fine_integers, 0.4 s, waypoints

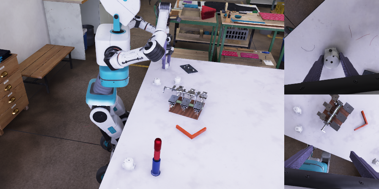R 333 -167 413, 0 1 -100, 0 -100 -1, 128. L 464 423 17, 0 1 -100, 71 70 0, 52. Base. Camera 127 -1575 1041, 6 83 -55, 100 -5 2
33258,-16696,41349,-31359,-22,-8,12800,46369,42257,1670,-12107,-28966,-75,5248,0,0,0

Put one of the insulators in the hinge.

34217,-16243,40338,-30470,1217,235,11800,46375,42141,3042,-12100,-28960,-38,4250,-3,0,2
